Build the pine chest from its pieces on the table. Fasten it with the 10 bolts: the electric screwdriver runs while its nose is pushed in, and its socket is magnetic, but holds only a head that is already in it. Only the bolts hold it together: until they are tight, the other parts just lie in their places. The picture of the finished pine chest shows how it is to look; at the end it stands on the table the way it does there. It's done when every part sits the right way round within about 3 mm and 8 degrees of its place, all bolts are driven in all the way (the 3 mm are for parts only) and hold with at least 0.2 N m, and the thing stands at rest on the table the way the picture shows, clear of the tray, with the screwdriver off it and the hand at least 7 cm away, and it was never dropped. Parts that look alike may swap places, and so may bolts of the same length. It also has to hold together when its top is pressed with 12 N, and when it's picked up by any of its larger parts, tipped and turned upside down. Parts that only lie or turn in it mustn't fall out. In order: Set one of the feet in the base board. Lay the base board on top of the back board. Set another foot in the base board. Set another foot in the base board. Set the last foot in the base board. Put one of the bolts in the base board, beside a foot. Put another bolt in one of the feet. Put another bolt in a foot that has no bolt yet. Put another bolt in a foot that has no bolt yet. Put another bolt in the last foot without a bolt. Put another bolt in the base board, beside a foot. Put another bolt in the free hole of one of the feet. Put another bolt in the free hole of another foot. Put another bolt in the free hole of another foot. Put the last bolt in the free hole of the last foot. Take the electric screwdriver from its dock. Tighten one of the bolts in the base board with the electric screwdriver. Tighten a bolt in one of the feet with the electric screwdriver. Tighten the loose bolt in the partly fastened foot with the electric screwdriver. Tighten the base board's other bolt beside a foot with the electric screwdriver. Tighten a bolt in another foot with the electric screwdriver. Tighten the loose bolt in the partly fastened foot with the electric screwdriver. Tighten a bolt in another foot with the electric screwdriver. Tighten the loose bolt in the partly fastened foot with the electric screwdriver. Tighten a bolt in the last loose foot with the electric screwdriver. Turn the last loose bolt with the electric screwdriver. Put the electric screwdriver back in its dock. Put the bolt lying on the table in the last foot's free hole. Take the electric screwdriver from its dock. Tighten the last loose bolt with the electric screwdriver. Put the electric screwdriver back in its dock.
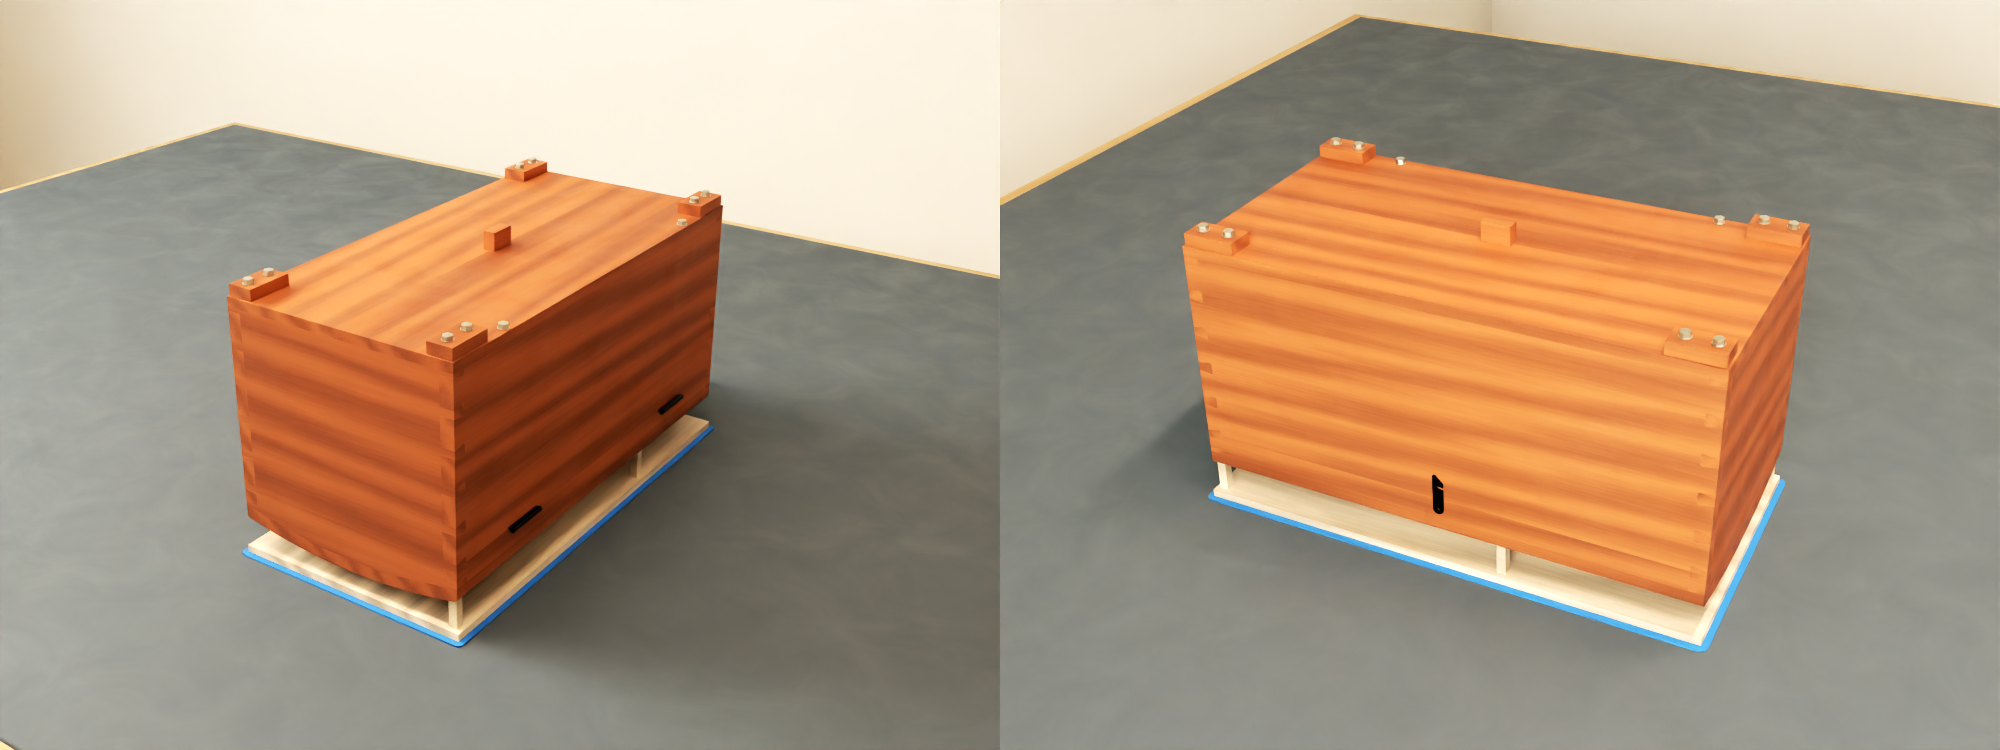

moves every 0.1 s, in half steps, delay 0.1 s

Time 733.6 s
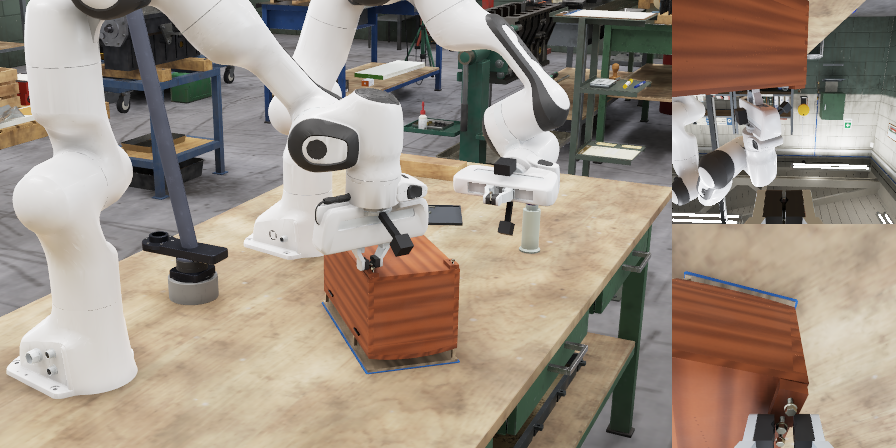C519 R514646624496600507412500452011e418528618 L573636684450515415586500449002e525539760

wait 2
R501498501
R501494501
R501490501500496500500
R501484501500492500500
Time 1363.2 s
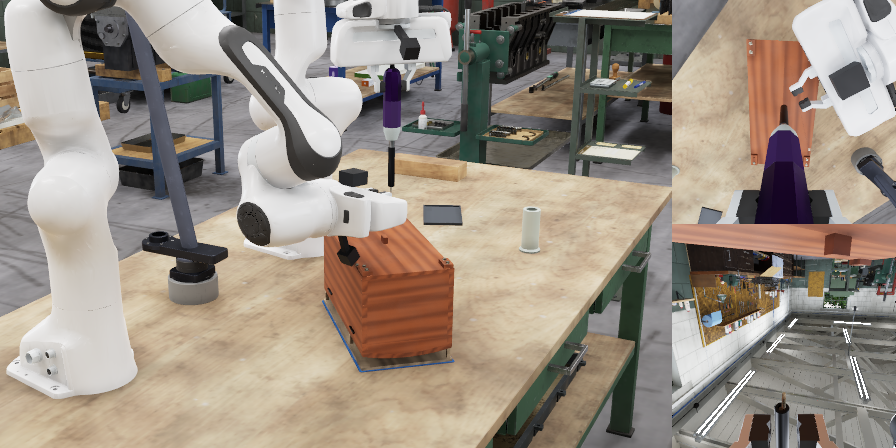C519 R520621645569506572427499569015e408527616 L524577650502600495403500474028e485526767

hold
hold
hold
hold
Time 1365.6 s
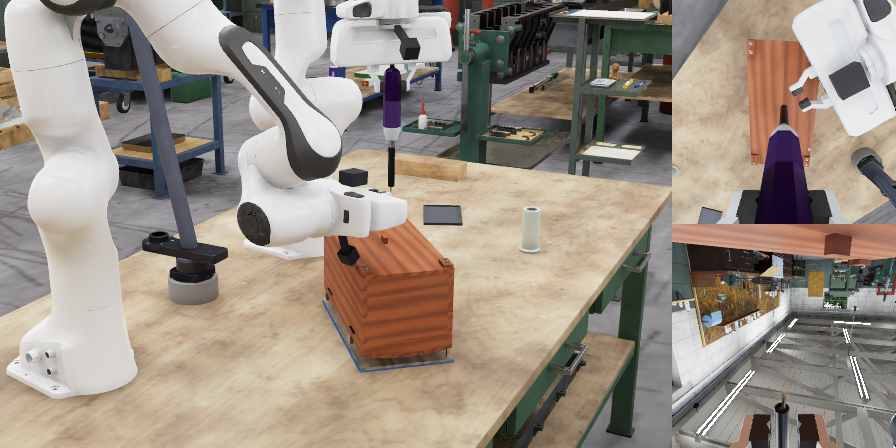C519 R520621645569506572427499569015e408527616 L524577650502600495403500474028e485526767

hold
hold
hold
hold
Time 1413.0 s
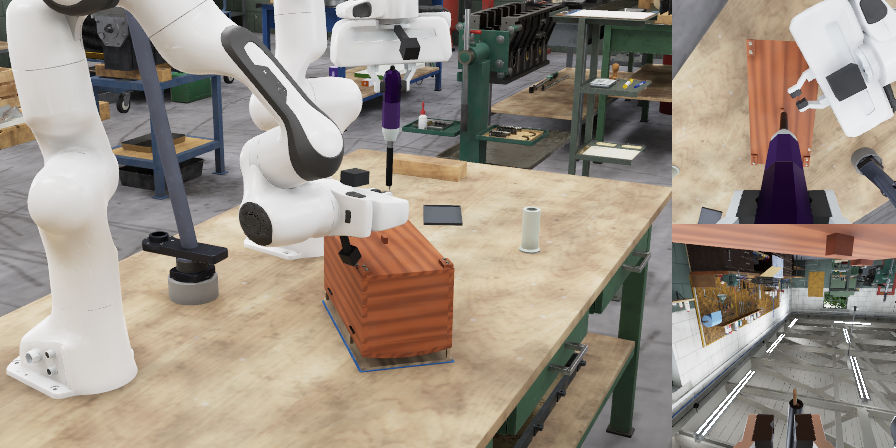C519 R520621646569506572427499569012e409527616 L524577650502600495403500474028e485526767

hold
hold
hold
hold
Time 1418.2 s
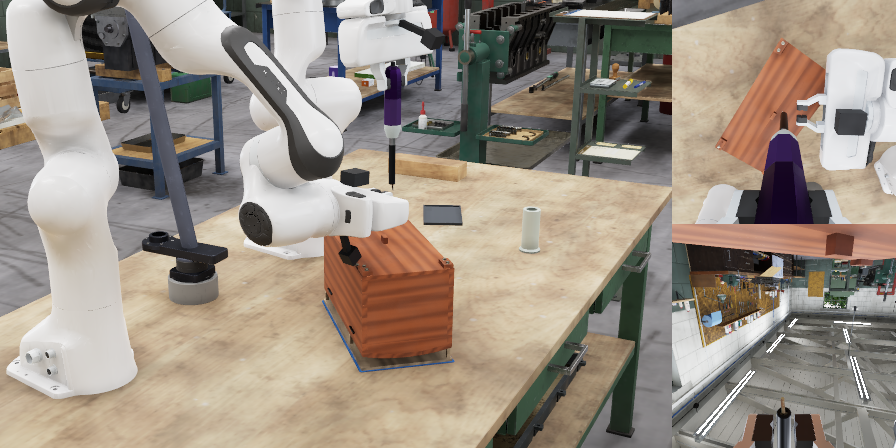C519 R520621646569506572427499569012e409527616 L524576650509599492431500427028e483526769

hold
hold
hold
hold
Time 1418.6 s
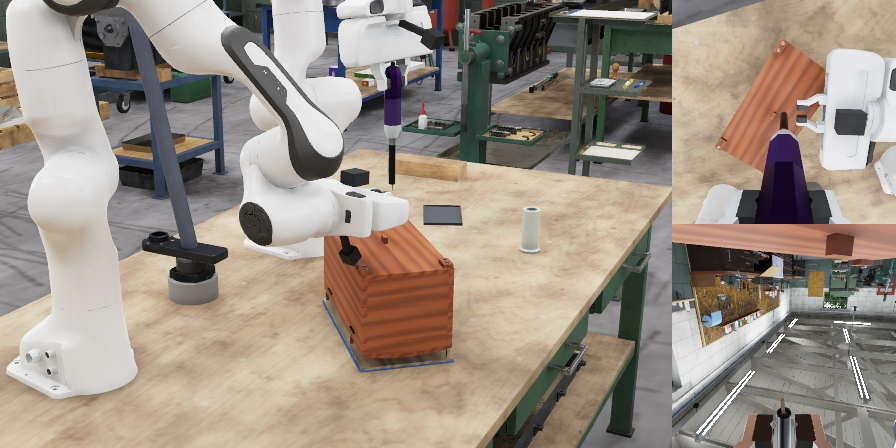C519 R520621646569506572427499569012e409527616 L524576650509599492431500427028e483526769

hold
hold
hold
hold
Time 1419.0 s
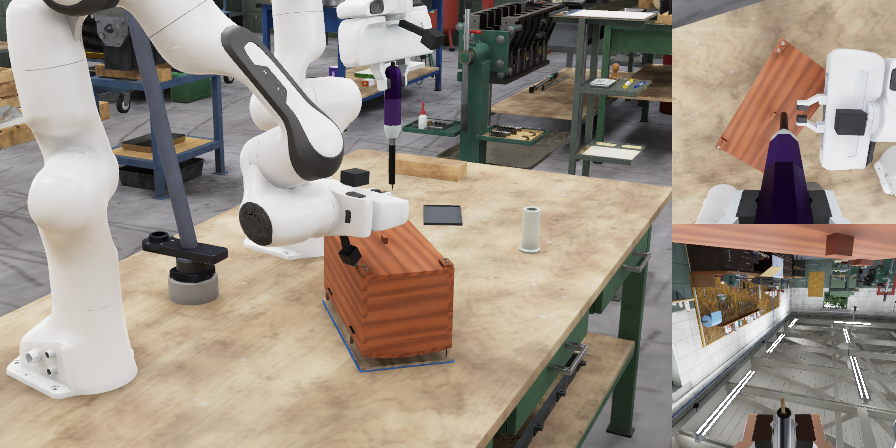C519 R520621646569506572427499569012e409527616 L524576650509599492431500427028e483526769

hold
hold
hold
hold
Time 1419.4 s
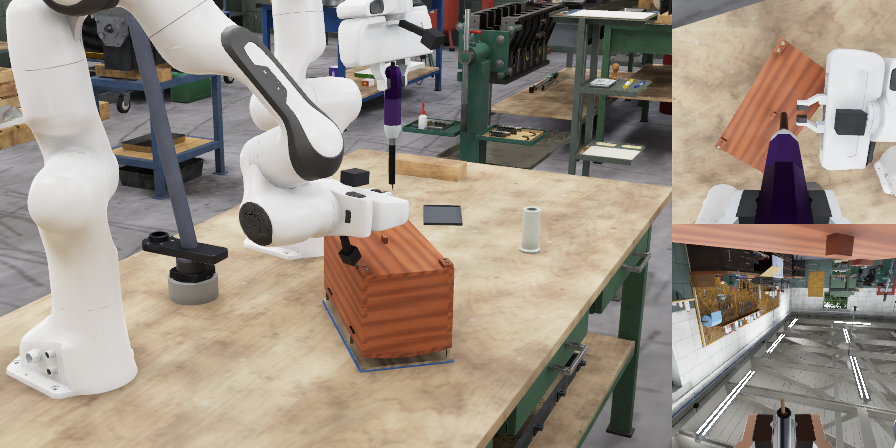C519 R520621646569506572427499569012e409527616 L524576650509599492431500427028e483526769

hold
hold
hold
hold
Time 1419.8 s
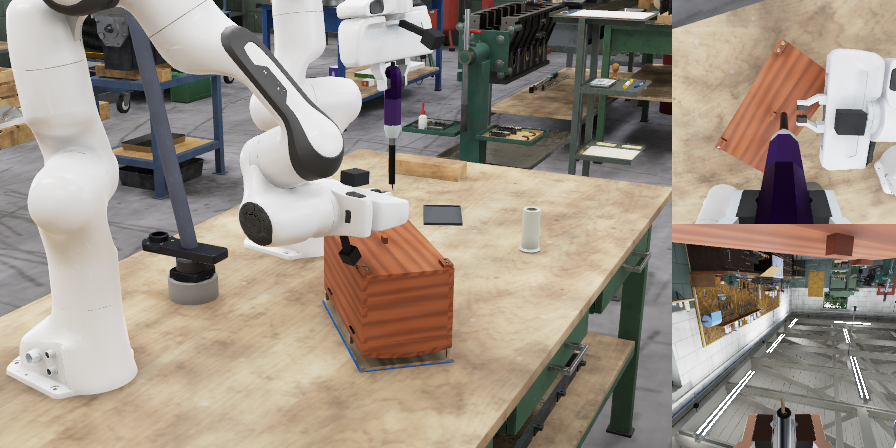C519 R520621646569506572427499569012e409527616 L524576650509599492431500427028e483526769

hold
hold
hold
hold
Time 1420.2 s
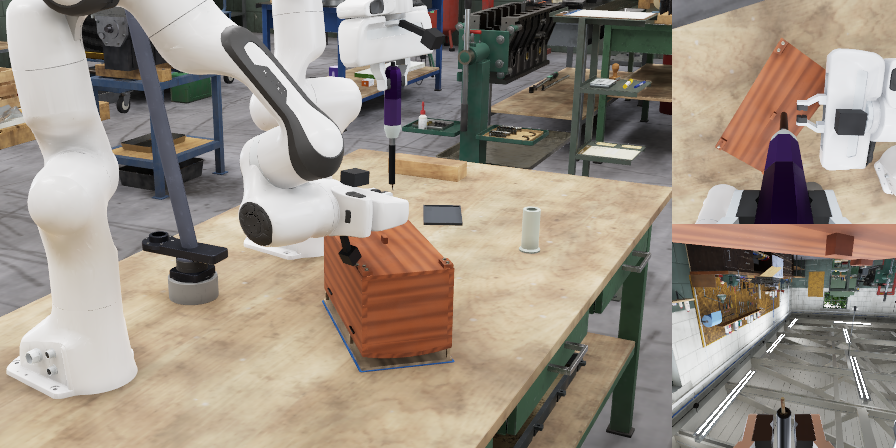C519 R520621646569506572427499569012e409527616 L524576650509599492431500427028e483526769

hold
hold
hold
hold
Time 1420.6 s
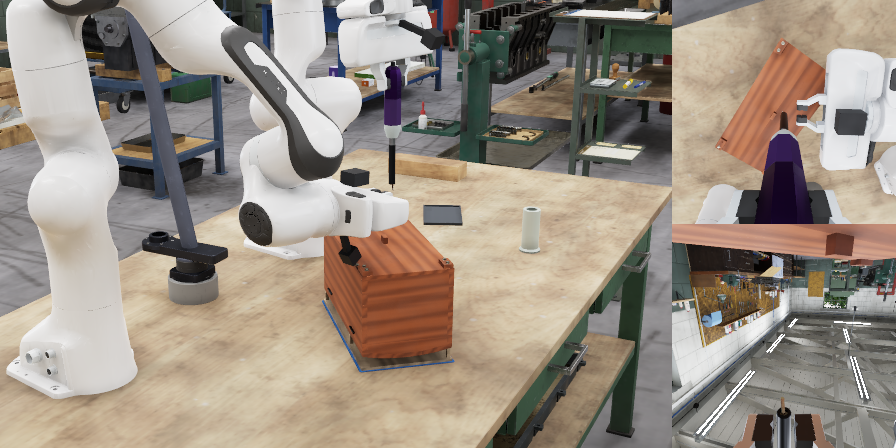C519 R520621646569506572427499569012e409527616 L524576650509599492431500427028e483526769

hold
hold
hold
hold
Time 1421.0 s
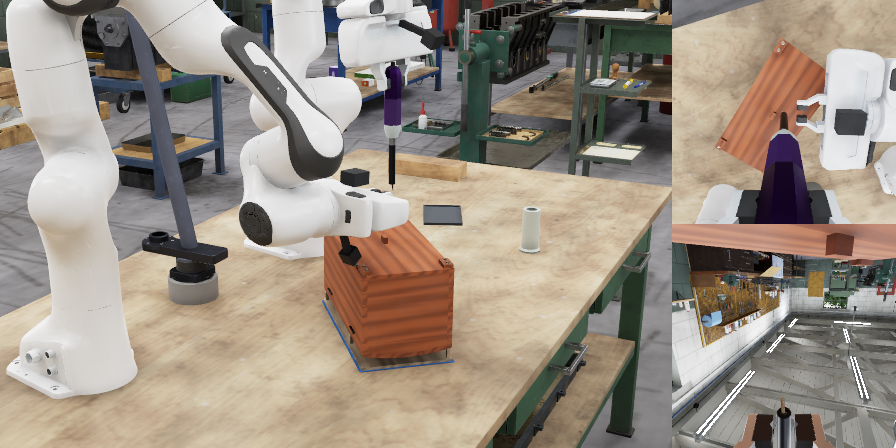C519 R520621646569506572427499569012e409527616 L524576650509599492431500427028e483526769

hold
hold
hold
hold
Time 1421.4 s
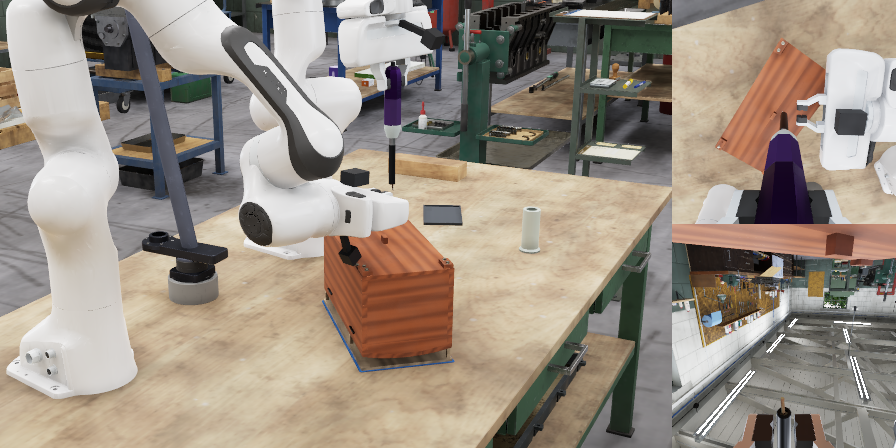C519 R520621646569506572427499569012e409527616 L524576650509599492431500427028e483526769

hold
hold
hold
hold
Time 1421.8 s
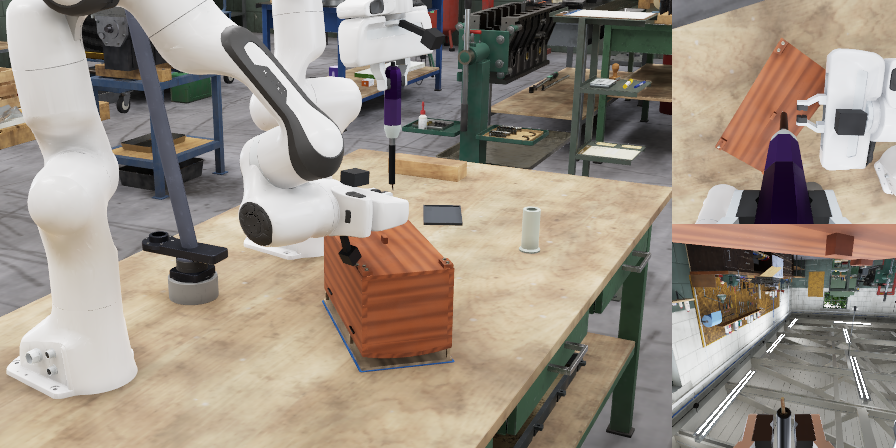C519 R520621646569506572427499569012e409527616 L524576650509599492431500427028e483526769

hold
hold
hold
hold
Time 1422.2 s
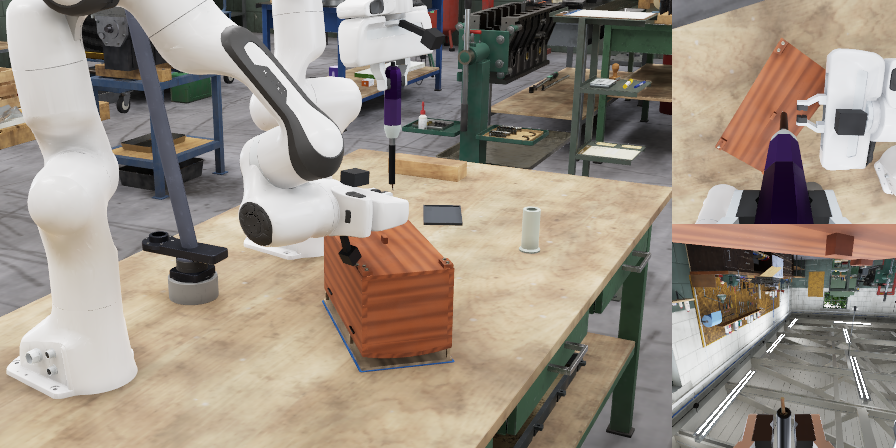C519 R520621646569506572427499569012e409527616 L524576650509599492431500427028e483526769

hold
hold
hold
hold
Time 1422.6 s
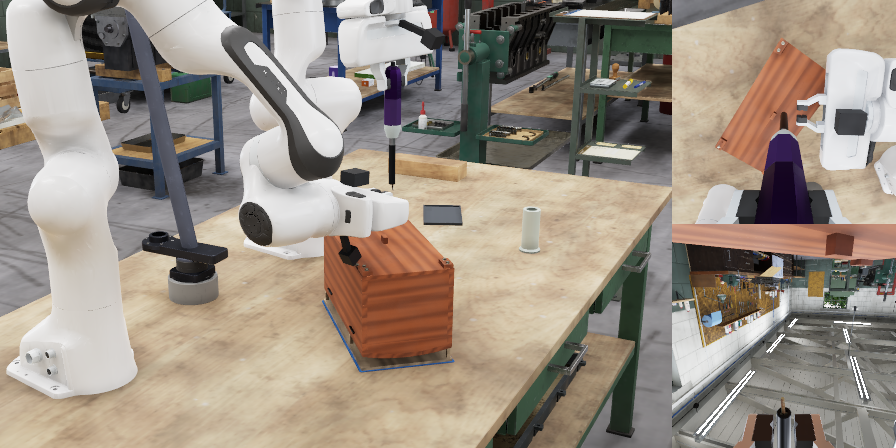C519 R520621646569506572427499569012e409527616 L524576650509599492431500427028e483526769

hold
hold
hold
hold
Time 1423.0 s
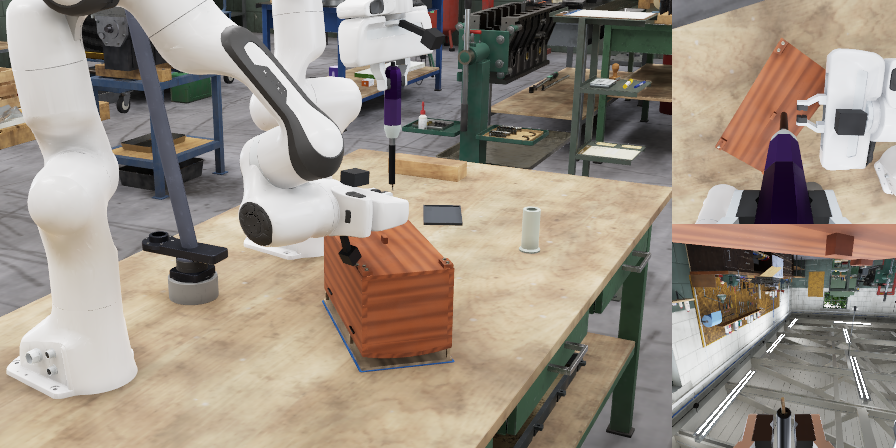C519 R520621646569506572427499569012e409527616 L524576650509599492431500427028e483526769

hold
hold
hold
hold
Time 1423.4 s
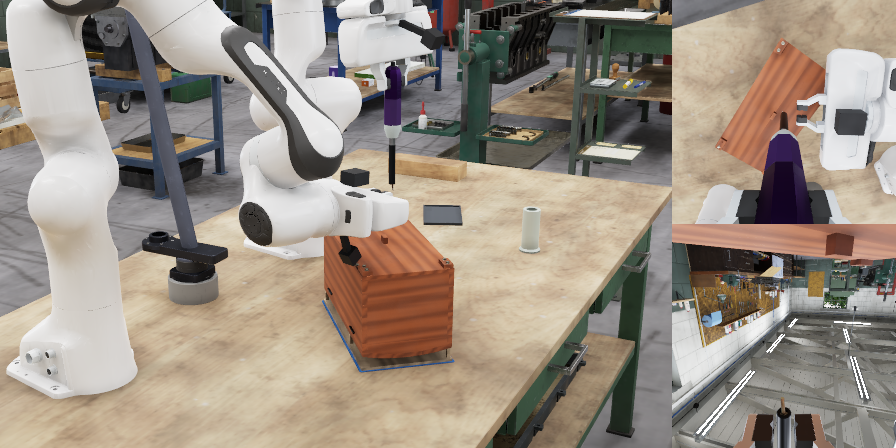C519 R520621646569506572427499569012e409527616 L524576650509599492431500427028e483526769

hold
hold
hold
hold
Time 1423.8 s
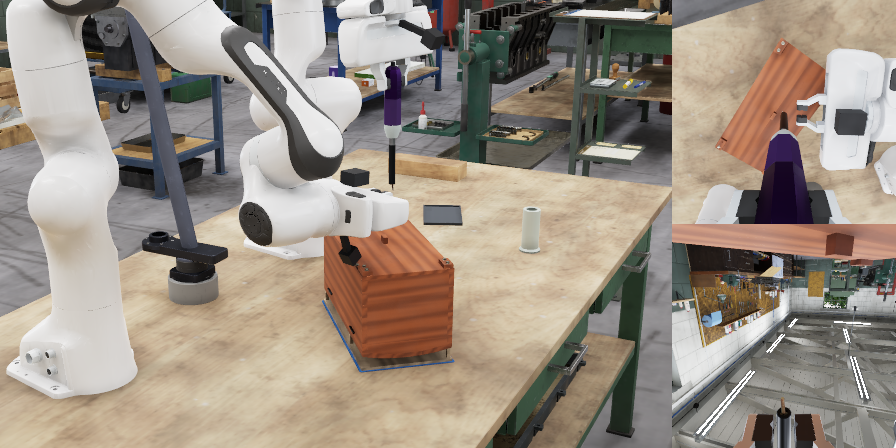C519 R520621646569506572427499569012e409527616 L524576650509599492431500427028e483526769

hold
hold
hold
hold
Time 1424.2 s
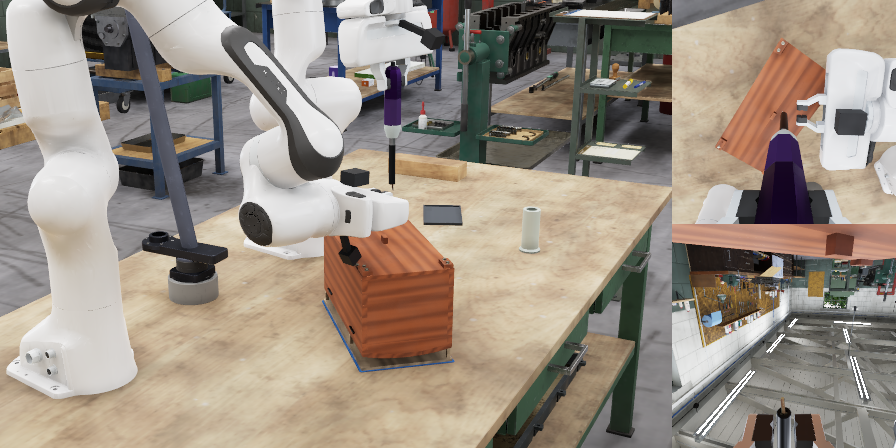C519 R520621646569506572427499569012e409527616 L524576650509599492431500427028e483526769

hold
hold
hold
hold
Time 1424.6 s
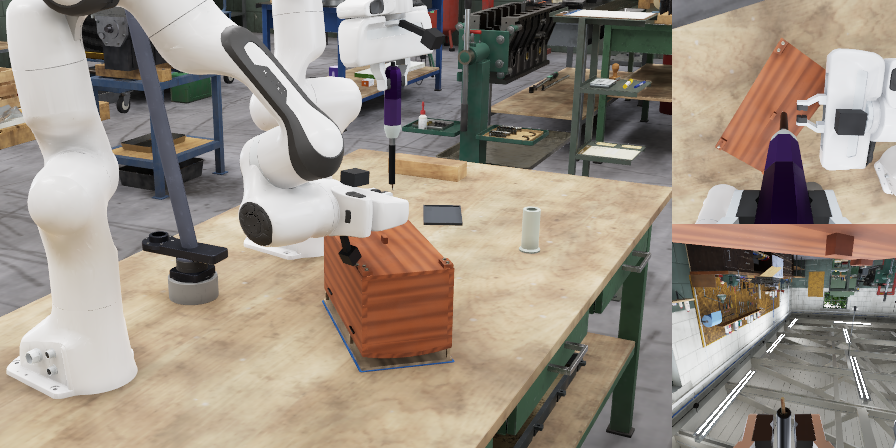C519 R520621646569506572427499569012e409527616 L524576650509599492431500427028e483526769

hold
hold
hold
hold
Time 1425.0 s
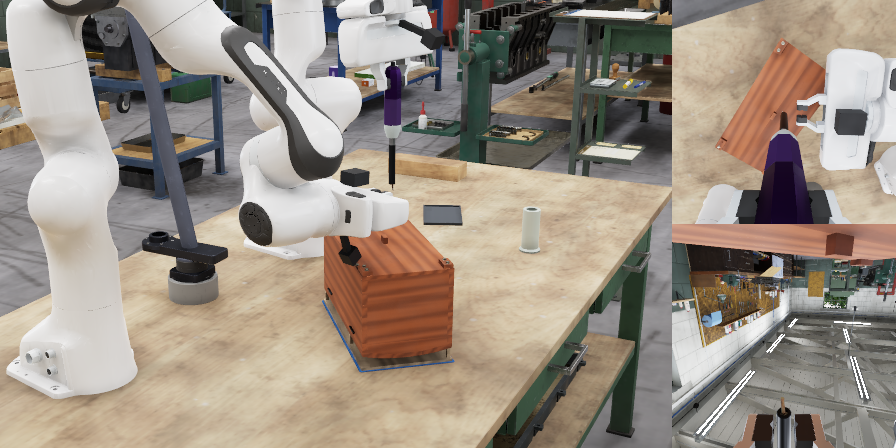C519 R520621646569506572427499569012e409527616 L524576650509599492431500427028e483526769

hold
hold
hold
hold
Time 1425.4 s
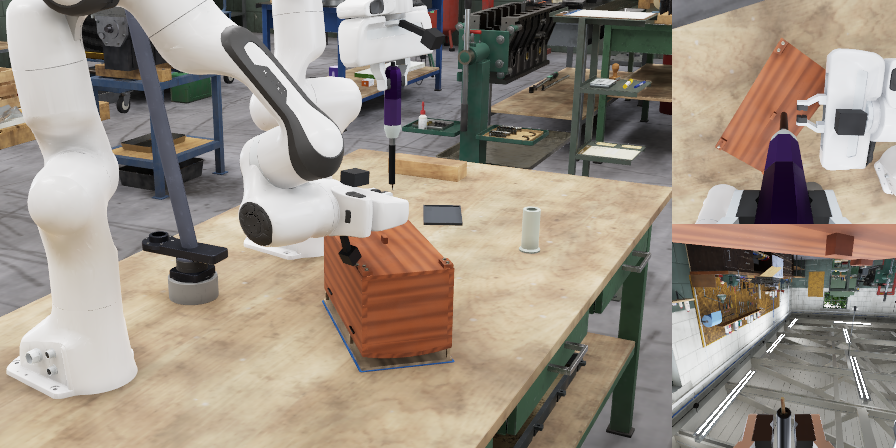C519 R520621646569506572427499569012e409527616 L524576650509599492431500427028e483526769

hold
hold
hold
hold
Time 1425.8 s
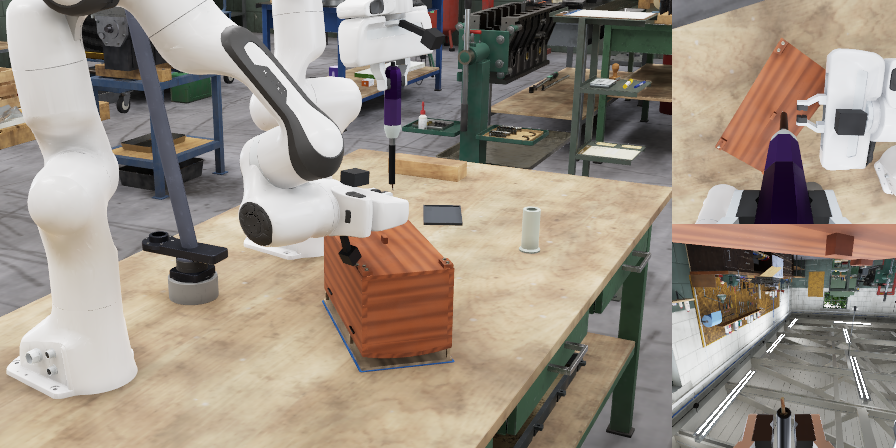C519 R520621646569506572427499569012e409527616 L524576650509599492431500427028e483526769

hold
hold
hold
hold
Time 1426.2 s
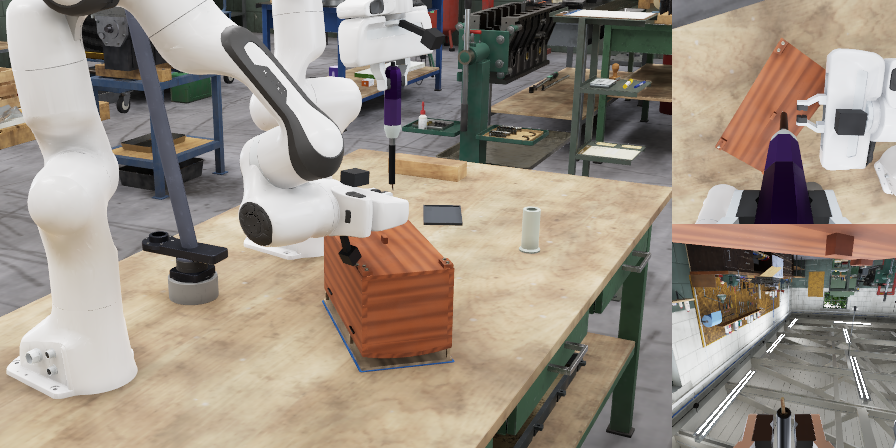C519 R520621646569506572427499569012e409527616 L524576650509599492431500427028e483526769

hold
hold
hold
hold
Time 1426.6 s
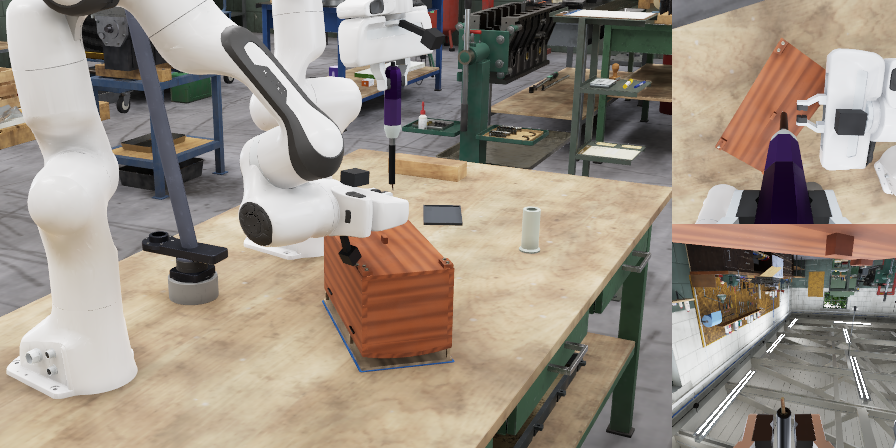C519 R520621646569506572427499569012e409527616 L524576650509599492431500427028e483526769

hold
hold
hold
hold
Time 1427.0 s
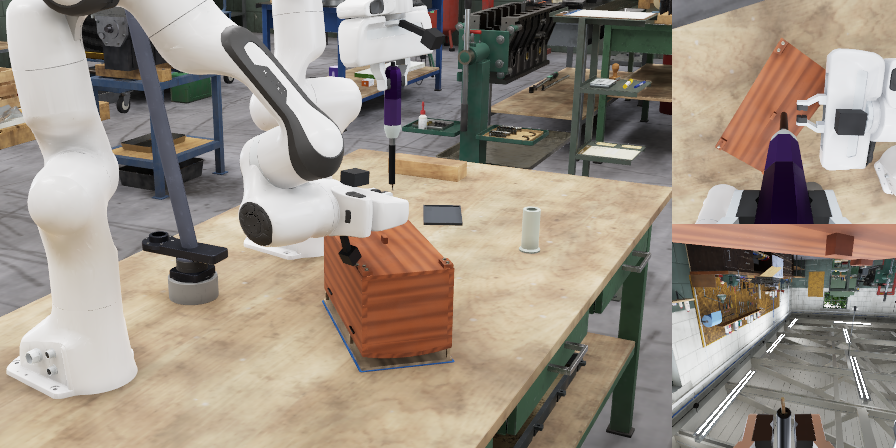C519 R520621646569506572427499569012e409527616 L524576650509599492431500427028e483526769

hold
hold
hold
hold
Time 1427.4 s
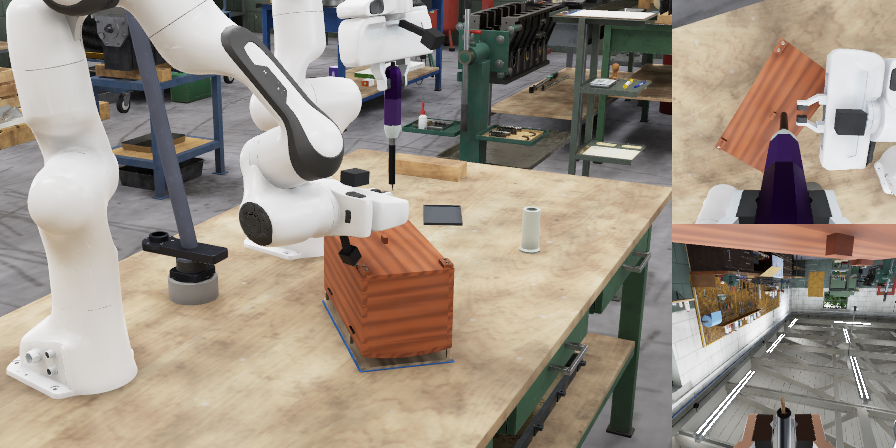C519 R520621646569506572427499569012e409527616 L524576650509599492431500427028e483526769

R500500500500500500504
R501500501
R505500503
R508500506
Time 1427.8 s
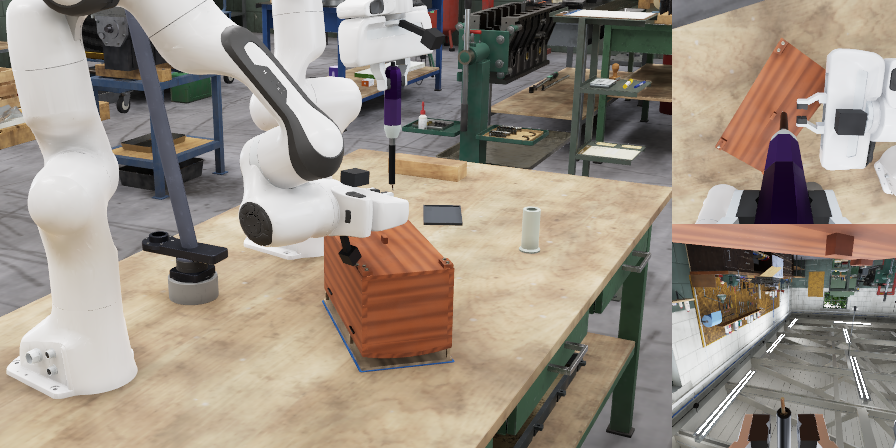C519 R521621646569506572427499569016e410527616 L524576650509599492431500427028e483526769

R511498509
R511496512
R511496512
R509500508
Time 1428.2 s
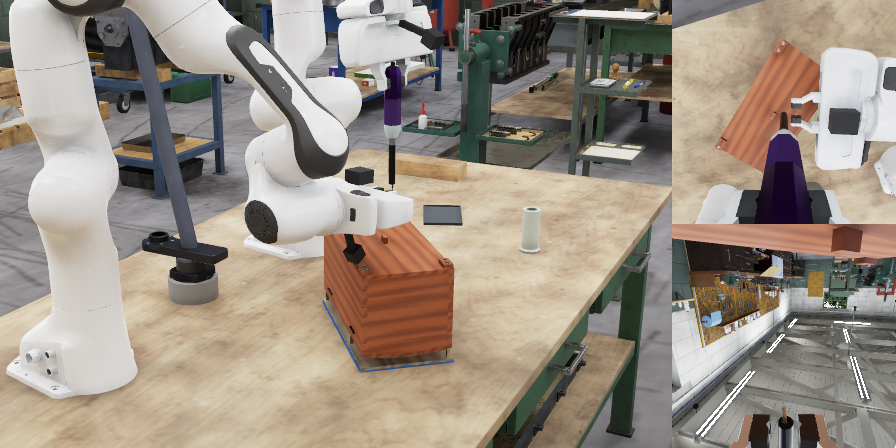C519 R523620648568506573427499569016e411527616 L524576650509599492431500427028e483526769

R508500506
R507500507
R508500509
R507502507
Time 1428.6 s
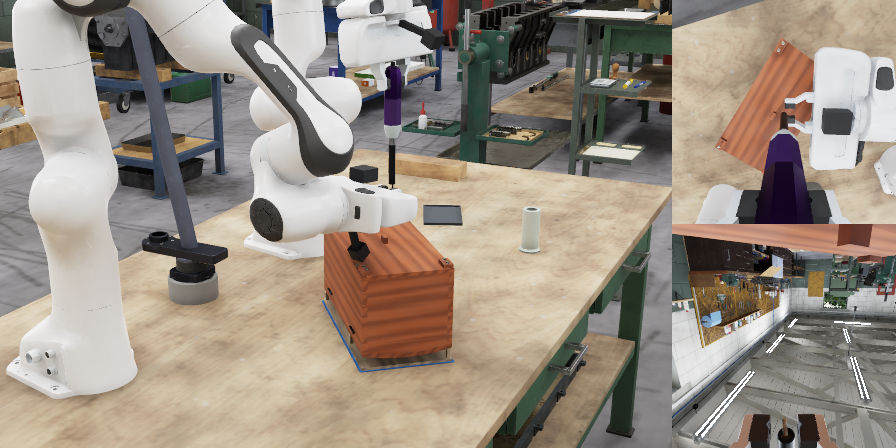C519 R525620650568507573427499569016e413527617 L524576650509599492431500427028e483526769

R505502506
R504500504
R504500504
hold
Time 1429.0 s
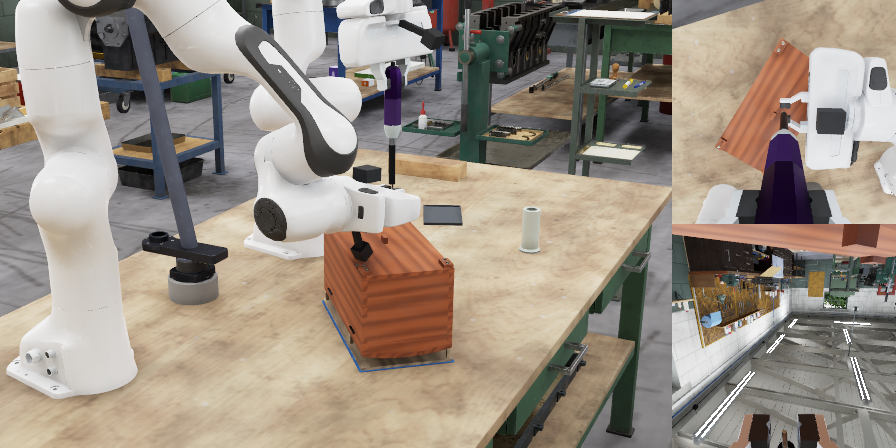C519 R526621651569506572427499569016e414527617 L524576650509599492431500427028e483526769

hold
hold
hold
hold
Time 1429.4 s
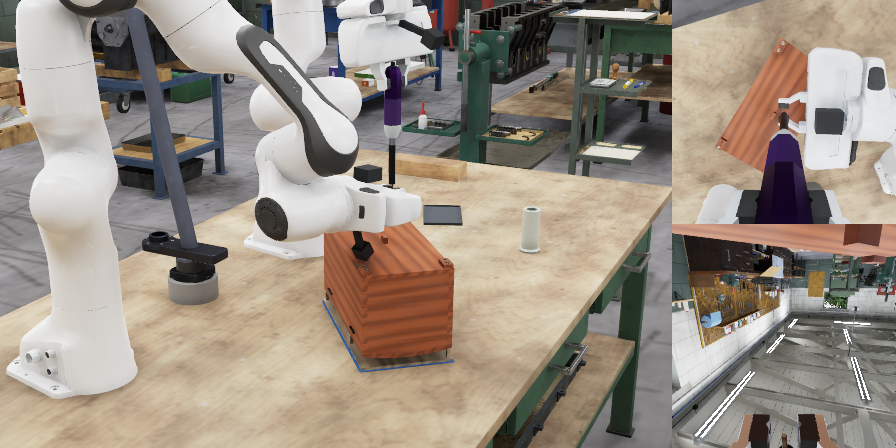C519 R526621651569506572427499569016e414527617 L524576650509599492431500427028e483526769

hold
hold
hold
hold
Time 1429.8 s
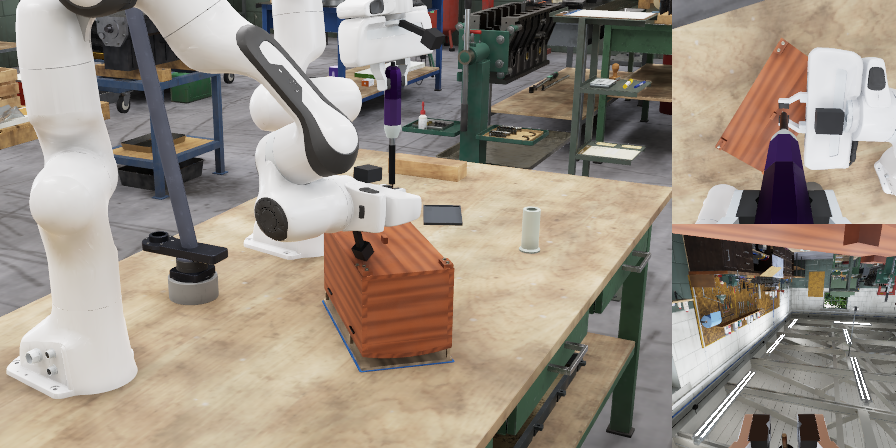C519 R526621651569506572427499569016e414527617 L524576650509599492431500427028e483526769

hold
hold
hold
hold
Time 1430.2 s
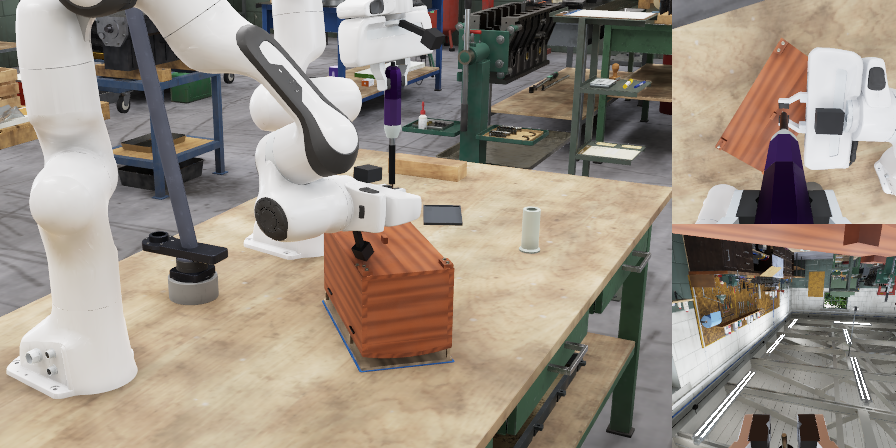C519 R526621651569506572427499569016e414527617 L524576650509599492431500427028e483526769

hold
hold
hold
hold
